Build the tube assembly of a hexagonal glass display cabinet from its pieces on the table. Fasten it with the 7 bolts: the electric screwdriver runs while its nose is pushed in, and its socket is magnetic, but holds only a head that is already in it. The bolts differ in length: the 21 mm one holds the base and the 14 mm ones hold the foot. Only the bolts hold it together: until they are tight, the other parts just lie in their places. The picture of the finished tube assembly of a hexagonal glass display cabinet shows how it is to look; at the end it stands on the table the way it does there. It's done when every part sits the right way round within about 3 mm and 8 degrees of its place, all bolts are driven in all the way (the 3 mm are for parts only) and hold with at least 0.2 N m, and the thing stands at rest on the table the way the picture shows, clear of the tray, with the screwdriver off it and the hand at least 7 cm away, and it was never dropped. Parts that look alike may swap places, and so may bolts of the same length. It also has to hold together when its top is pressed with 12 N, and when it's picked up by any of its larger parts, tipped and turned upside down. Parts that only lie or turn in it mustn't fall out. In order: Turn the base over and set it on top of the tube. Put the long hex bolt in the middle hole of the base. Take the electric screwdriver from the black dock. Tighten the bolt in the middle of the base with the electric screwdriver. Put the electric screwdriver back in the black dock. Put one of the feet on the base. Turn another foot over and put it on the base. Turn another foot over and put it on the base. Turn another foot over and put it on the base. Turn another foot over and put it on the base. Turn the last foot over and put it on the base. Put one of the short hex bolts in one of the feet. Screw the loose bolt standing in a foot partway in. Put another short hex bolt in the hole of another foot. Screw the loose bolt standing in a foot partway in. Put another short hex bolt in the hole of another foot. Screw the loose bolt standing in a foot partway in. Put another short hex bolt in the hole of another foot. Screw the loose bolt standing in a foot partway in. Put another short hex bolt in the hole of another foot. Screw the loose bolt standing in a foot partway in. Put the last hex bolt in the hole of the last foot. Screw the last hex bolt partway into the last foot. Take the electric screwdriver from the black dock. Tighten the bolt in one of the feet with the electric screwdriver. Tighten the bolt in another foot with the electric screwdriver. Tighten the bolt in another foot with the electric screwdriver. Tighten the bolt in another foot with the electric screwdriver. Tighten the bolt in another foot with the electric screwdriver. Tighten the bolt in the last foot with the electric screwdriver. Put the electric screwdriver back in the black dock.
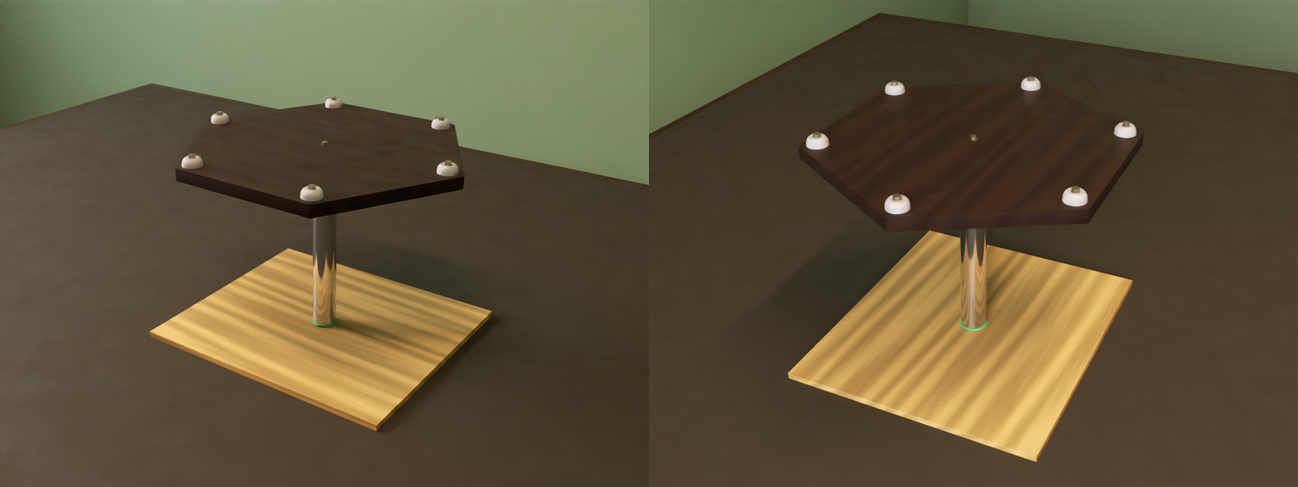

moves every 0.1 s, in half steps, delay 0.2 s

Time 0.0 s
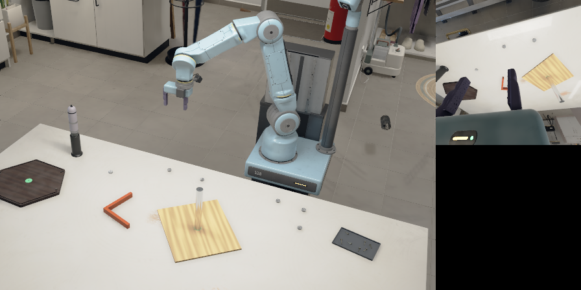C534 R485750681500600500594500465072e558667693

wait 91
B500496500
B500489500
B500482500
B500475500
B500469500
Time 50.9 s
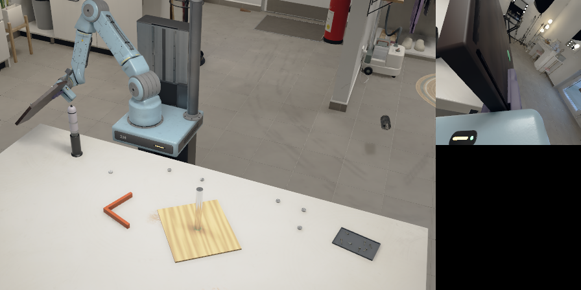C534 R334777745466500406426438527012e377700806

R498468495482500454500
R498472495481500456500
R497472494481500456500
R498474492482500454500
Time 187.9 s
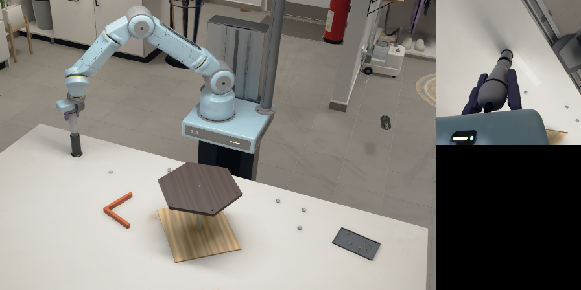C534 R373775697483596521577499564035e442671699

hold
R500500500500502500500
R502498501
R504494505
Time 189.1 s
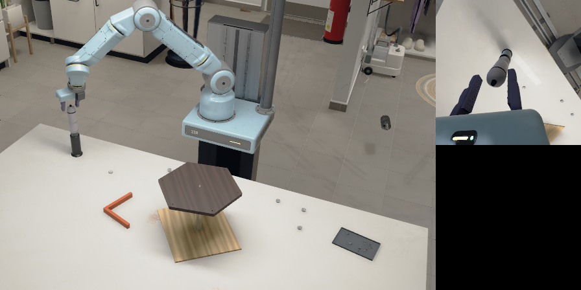C534 R374763698482596522577500564048e447665701

R516478454497500496500
R520486434496500495500
R527500421494500494500
R535512423492500493500
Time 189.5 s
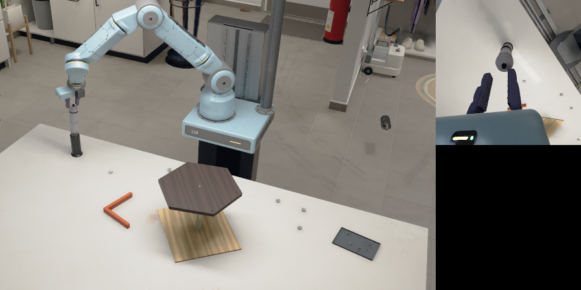C534 R376758691484597520577500564028e449663700

R542534434492500493500
R550556450492500493500
R555572466492500493500
R558580477492500493500
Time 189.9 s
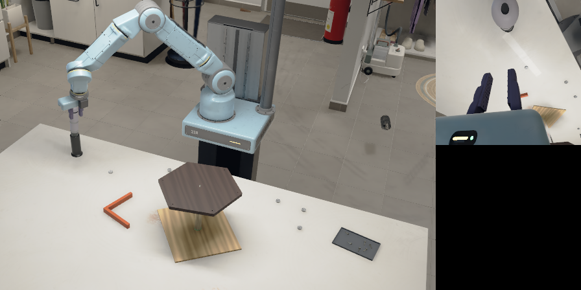C534 R384763676488598515577500564028e451663694

R558586481492500493500
R560586482492500493500
R560586482490500493500
R559584484492500493500
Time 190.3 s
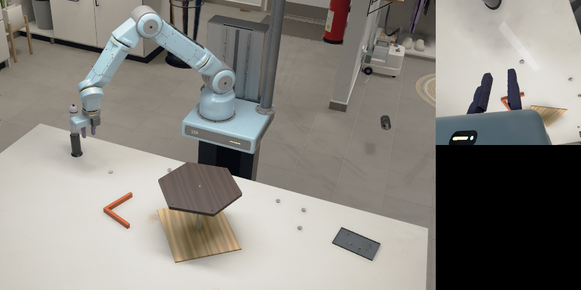C534 R397781671493599509577500563028e448667690

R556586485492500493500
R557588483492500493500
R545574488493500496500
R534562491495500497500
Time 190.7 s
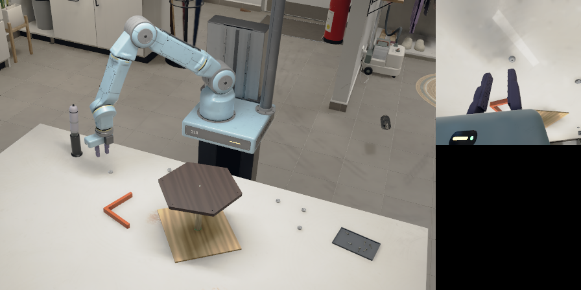C534 R409800666498600503577500564028e444675686

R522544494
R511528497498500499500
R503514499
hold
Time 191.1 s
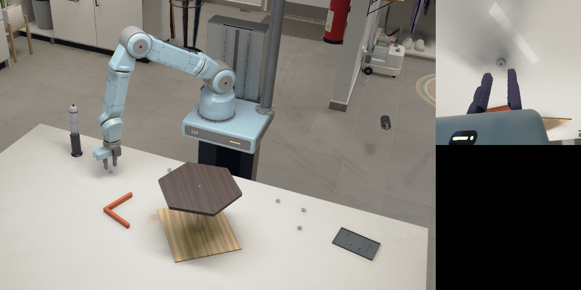C534 R416812665500600500577500564028e439684682

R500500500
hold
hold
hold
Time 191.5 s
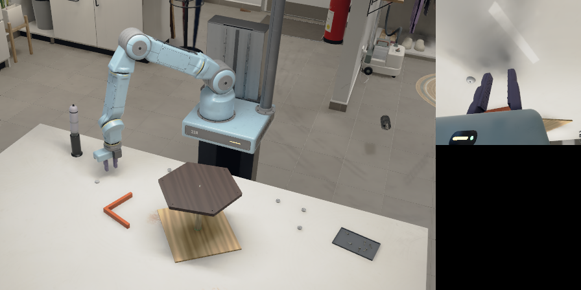C534 R416813665500600500577500563028e439685682

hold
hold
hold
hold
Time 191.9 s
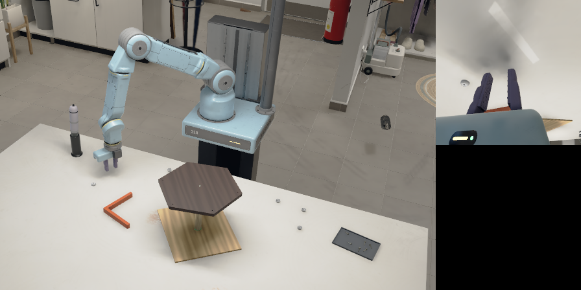C534 R416813665500600500577500564028e439685682

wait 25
R496496495
R489492487
R477488467
R463486446
R457490436
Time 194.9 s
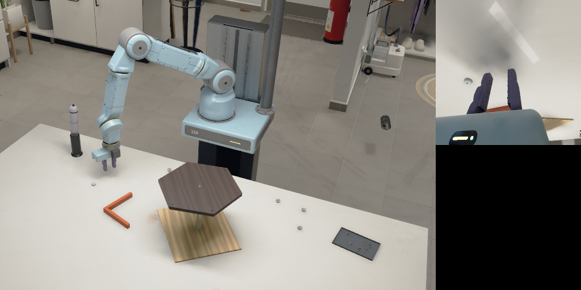C534 R414812663500600500577500563028e439685682

R459500441
R470510459e496530478
R485514478
R495512493
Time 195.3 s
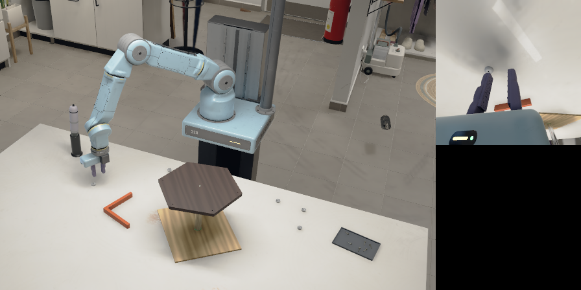C534 R406810650500600500577500564028e439689678

hold
hold
hold
hold
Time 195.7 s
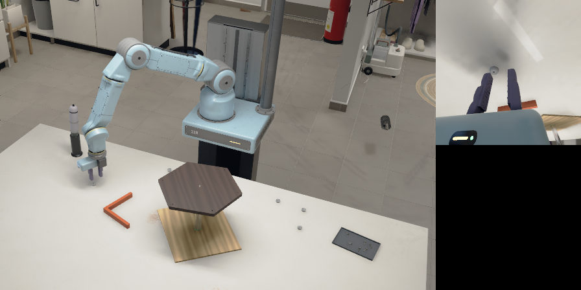C534 R404813649500600500577500564028e438692676

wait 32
R498502499
R496504495
R492510489
R489516483
R489520483
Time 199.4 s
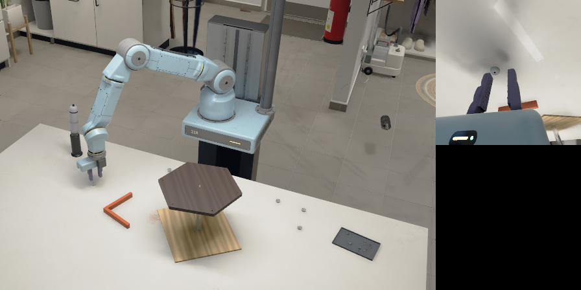C534 R404813648500600500577500563028e438693676

R493518487
R496514491500498500500
R497510496
R498506499
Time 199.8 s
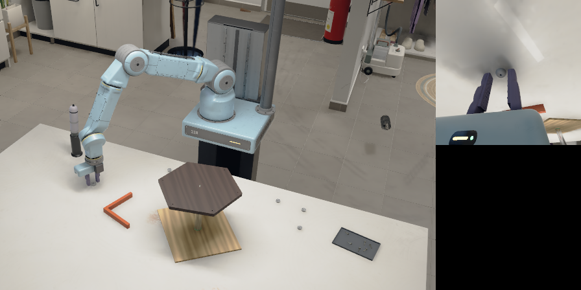C534 R402817645500600500577500564028e437698674

R498500499
R496498498
hold
hold
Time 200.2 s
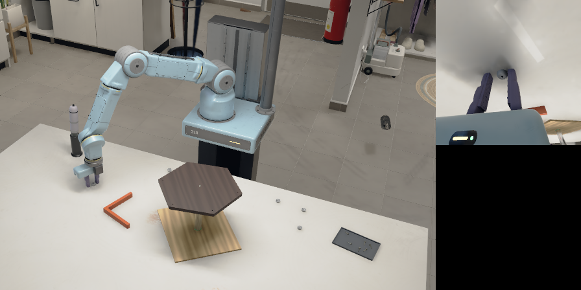C534 R401818644500600500577500564028e436699674

R502500501500500500487
hold
R500500500
hold
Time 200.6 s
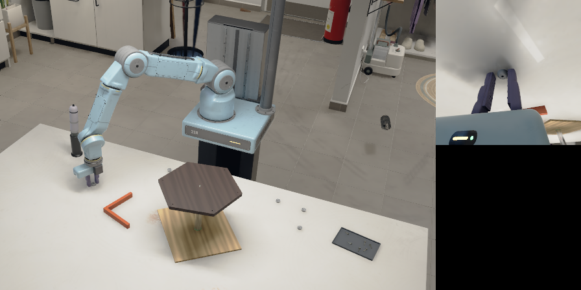C534 R401818644500600500577500564018e436699674

hold
R500500500500500500496
hold
hold
hold
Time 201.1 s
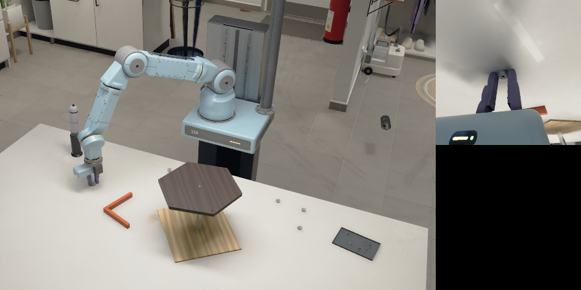C534 R401818644500600500577500564018e436699674

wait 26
R500496500
R501488498
R504476493
R509464487
R519452474
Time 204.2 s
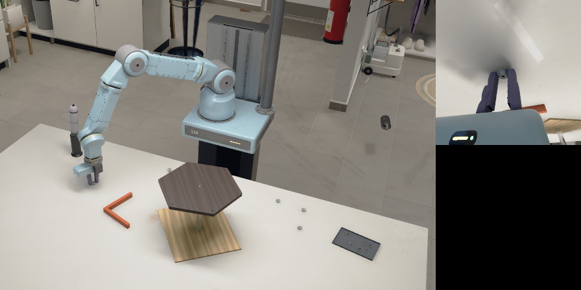C534 R401816644500600500577500564017e437698674

R528442461
R538440448
R542438439
R544436435
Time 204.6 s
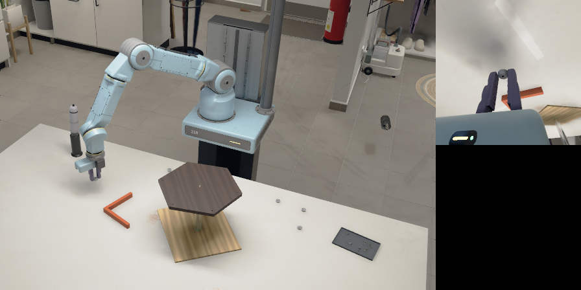C534 R406805637500600500577500564017e442691672

R541438436
R541440436
R545438433
R545436433
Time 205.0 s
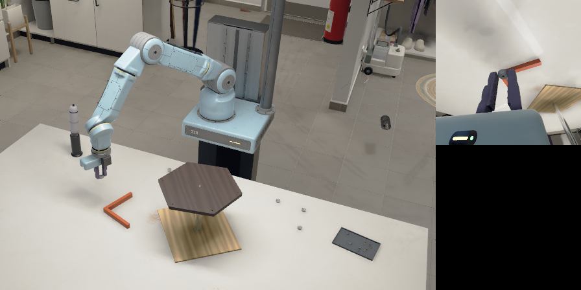C534 R415792623500600500577500564017e451682667

R545436433
R545438433
R544438435
R544440435
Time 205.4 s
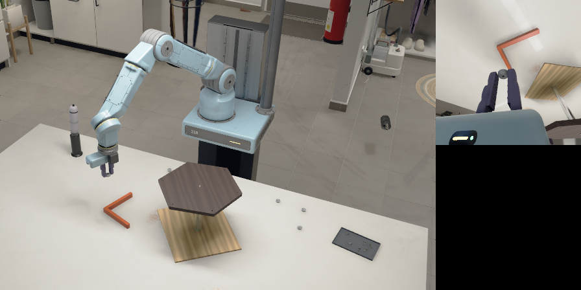C534 R425778609500600500577500564017e461677662

R546444436
R557454437
R565466442
R575480445
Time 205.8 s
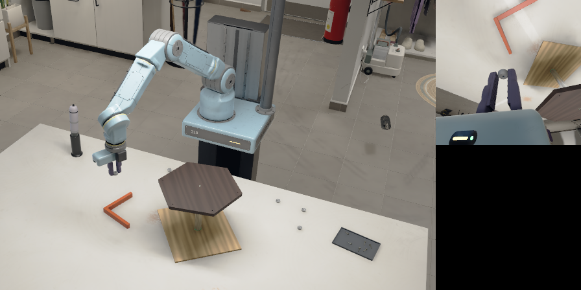C534 R435765594500600500577500564017e469675657

R584492450
R587500454
R588500455
R588500455
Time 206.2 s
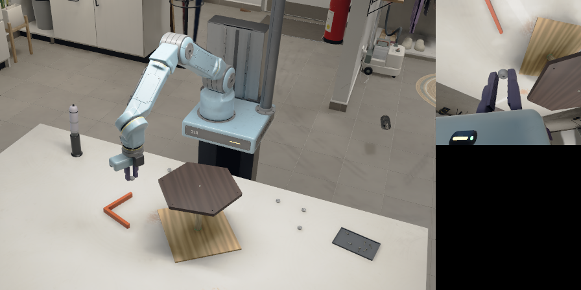C534 R452761583500600500577500564017e479675651

R589500453
R588502455
R585504457500502500500
R574506465
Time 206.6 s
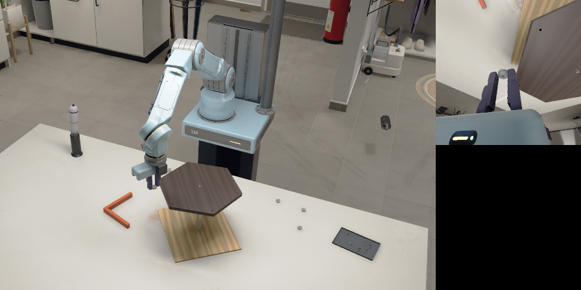C534 R471761573500600500577500564017e489677645

R556512471
R535512482
R515512492
R506506497e509504496
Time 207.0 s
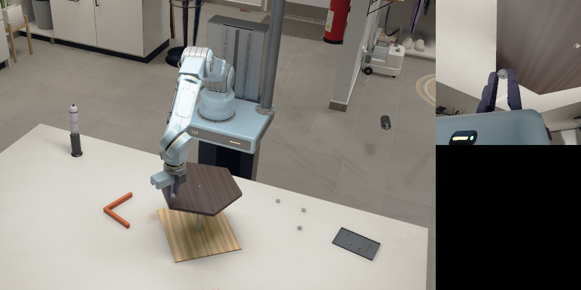C534 R485763565500600500577500564017e497681640

hold
hold
R497500501
hold
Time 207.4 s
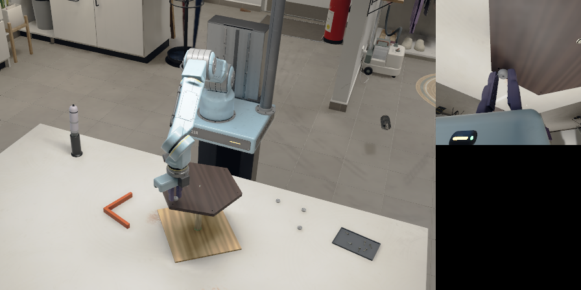C534 R487764565500600500577500564017e499682639

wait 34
R500502500
R498508499
R496514498
R496516498
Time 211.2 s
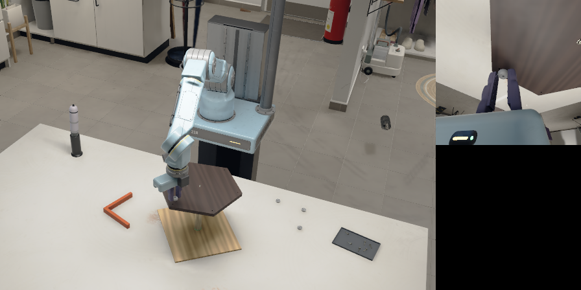C534 R486764565500600500577500564017e499682639

R498512499
hold
R500502500
hold
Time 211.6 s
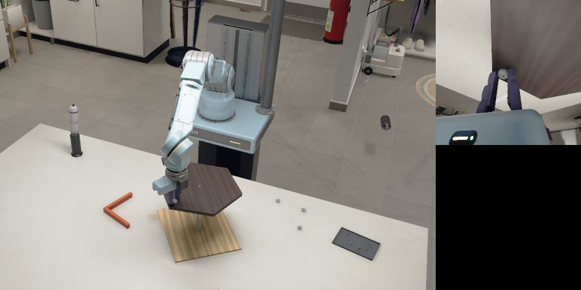C534 R486767564500600500577500564017e498684638

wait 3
R500502500
hold
R500504500
R500506500
R500506500
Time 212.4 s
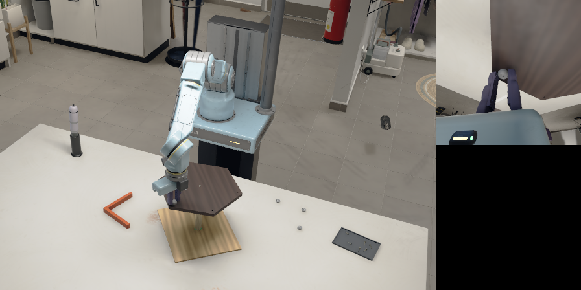C534 R486768564500600500577500564017e498684638

R500500500
hold
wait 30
R500500500500500500514
R500500500500500500508
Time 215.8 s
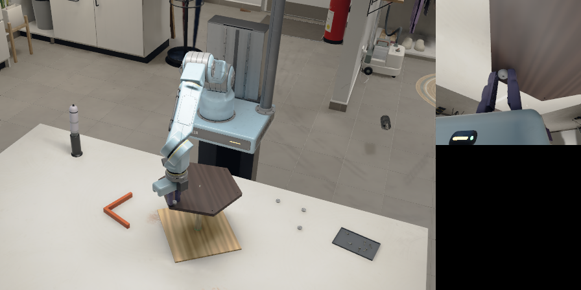C534 R486768564500600500577500564017e498684638

hold
hold
hold
hold
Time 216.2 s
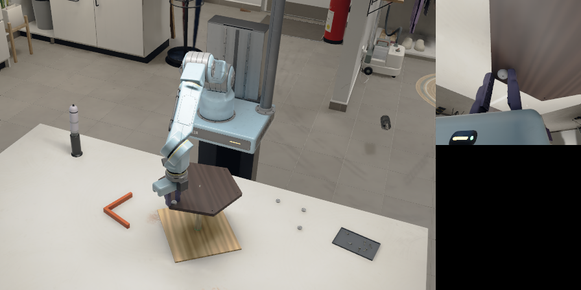C534 R486768564500600500577500564026e498684638

R504498502
R504492502
R502486501500500500505
R509480500502502501500
R521474500504508502500
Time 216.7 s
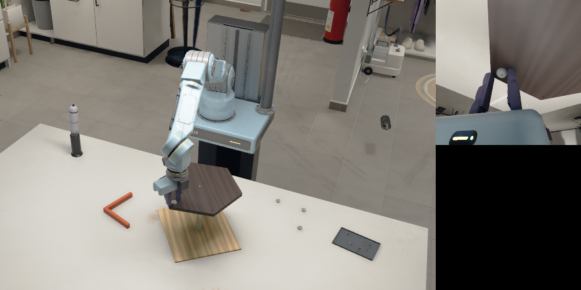C534 R486767565500600500577500564026e499683638

R544476499507514504500
R567484498511522506497
R586492497512530507500
R599496497516534509500
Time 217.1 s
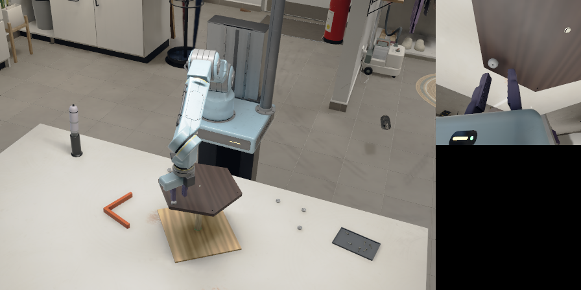C534 R493762564498600504582499557031e503682638

R604500497518534510500
R607502496519534508500
R606500498518536505500
R607502499518536505500
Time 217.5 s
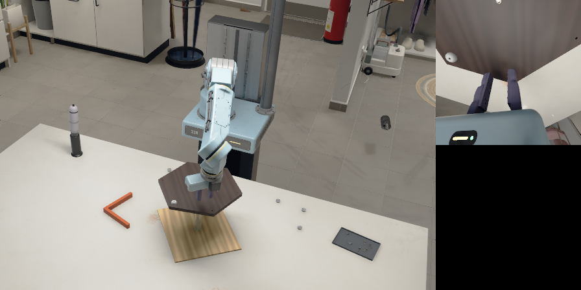C534 R514762563495598517594499535028e517687634

R604508502519536503500
R599516506520536502500
R591530517521536500500
R583546527519534499500
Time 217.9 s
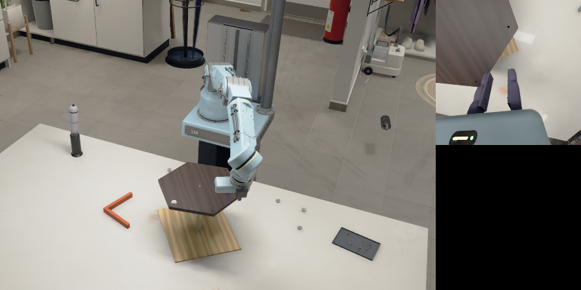C534 R537762563498595531600499508028e530701629

R580556532520534497500
R578562537520536497500
R575564538519536494500
R577562539517536493500
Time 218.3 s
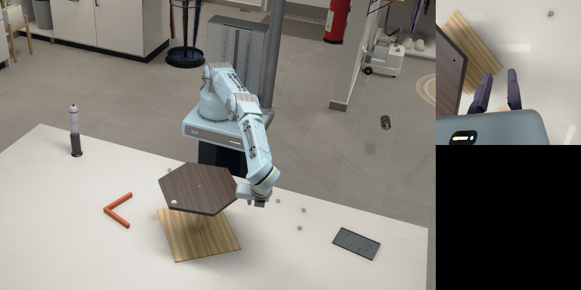C534 R556773569509589544598499481028e537715626

R578566537517536493500
R576564536516536491500
R574562536515536490500
R577564535515536490500
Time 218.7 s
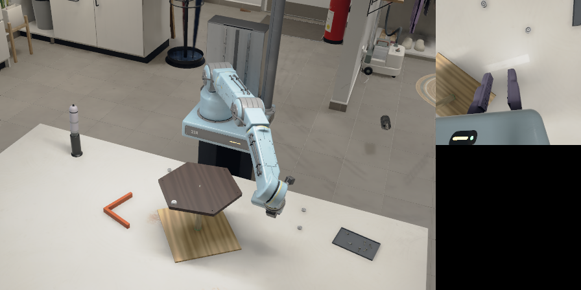C534 R573787577526582551589500455028e542718627

R578566536516534488500
R573562533514532487500
R562558529510530490500
R546550520508522493500
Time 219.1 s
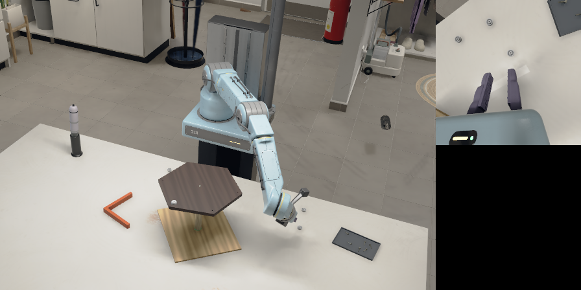C534 R590801585546573551575499433028e546722627

R527538513505514496500
R513526505
R504512502499502497500
hold
